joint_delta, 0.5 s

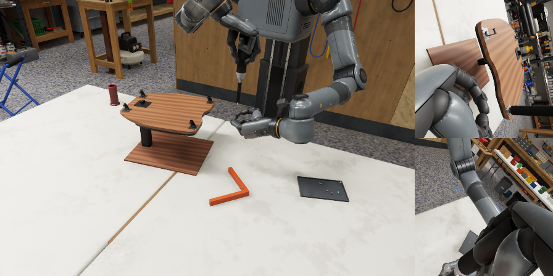R joints 68 8 -34 81 89 -97 -47, 483 159 1145, -4 5 -100, -56 83 7, 15, tips 7 30 122, 25 63 125, 6 59 124, -14 43 56. L joints 8 33 -4 90 107 -84 37, 474 160 962, -50 -86 7, -70 45 55, 0, tips 17 -39 107, 24 -53 108, 6 -44 72, -13 -41 64. Torso joints 739. Base. Camera 1198 638 1406, -64 -55 -54, -66 75 2

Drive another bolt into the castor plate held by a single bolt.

R443637524598475563618486t511532487i498480493m500487494r500500500 L493539487491424518437501t500504500i501495501m500500503r500501503 T501 B500500500
